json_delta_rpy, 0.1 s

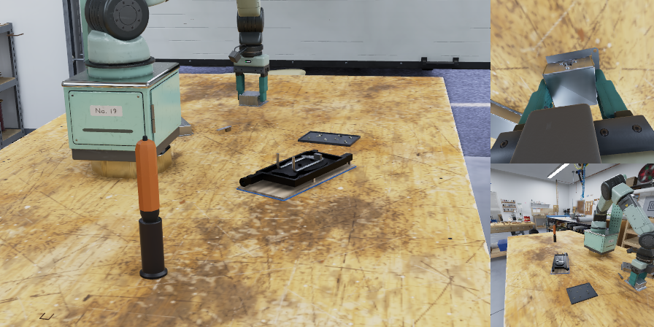R 221 451 83, 0 0 -100, 98 -20 0, 59. Camera 637 -1728 570, -19 94 -30, 98 19 -2

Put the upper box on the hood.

{"arm": {"position": {"x": -7.0, "y": -3.8, "z": 1.5}, "rotation": {"roll": 0.0, "pitch": 0.0, "yaw": 4.1}, "grip": 0.53}}
